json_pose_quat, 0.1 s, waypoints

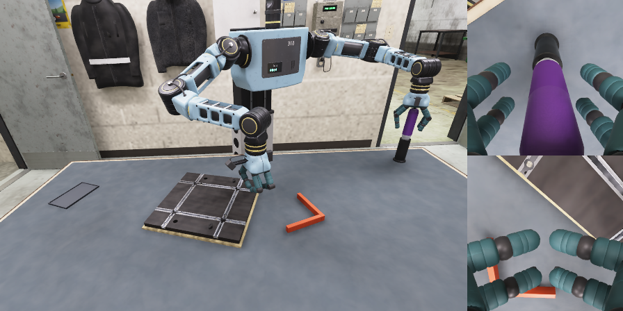R 444 -351 106, 0 0 -100, -100 8 0, 6, tips 19 -11 109, 19 11 109, -19 11 109, -19 -11 109. L 476 375 162, 0 -1 -100, 86 52 0, 60, tips 18 38 131, 19 -38 131, -19 -38 131, -19 39 131. Base. Camera 956 -693 548, -78 42 -46, 49 87 -5
{"right": {"position": [0.444, -0.351, 0.106], "rotation": [0.000, 0.677, -0.736, -0.001], "gripper": 0.006, "thumb": [0.019, -0.011, 0.109], "index": [0.019, 0.011, 0.109], "middle": [-0.019, 0.011, 0.109], "ring": [-0.019, -0.011, 0.109]}, "left": {"position": [0.476, 0.375, 0.162], "rotation": [0.003, 0.491, 0.871, -0.004], "gripper": 0.060, "thumb": [0.018, 0.038, 0.131], "index": [0.019, -0.038, 0.131], "middle": [-0.019, -0.038, 0.131], "ring": [-0.019, 0.039, 0.131]}, "base": [0.000, 0.000, 0.000]}

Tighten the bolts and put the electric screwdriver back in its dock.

{"right": {"position": [0.445, -0.351, 0.106]}, "left": {"position": [0.475, 0.376, 0.213], "rotation": [0.001, 0.492, 0.871, -0.006], "middle": [-0.019, -0.039, 0.131]}}
